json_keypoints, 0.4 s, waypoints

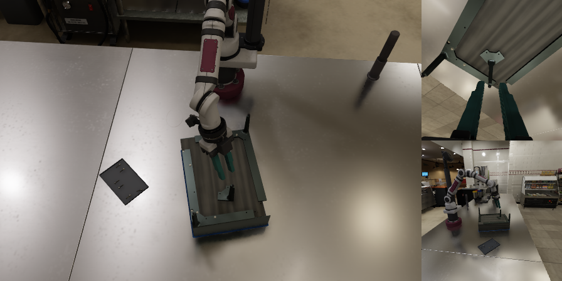R 503 38 208, 23 25 -94, -74 68 0, 24. Camera 981 36 1108, -54 -5 -84, -8 100 0
{"arm": {"points": [475.4, 7.6, 321.0, 519.5, 22.7, 208.2, 486.8, 52.7, 208.2]}}

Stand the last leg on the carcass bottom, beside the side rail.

{"arm": {"points": [496.6, 26.9, 238.7, 540.8, 40.6, 125.7, 509.2, 71.7, 125.8]}}
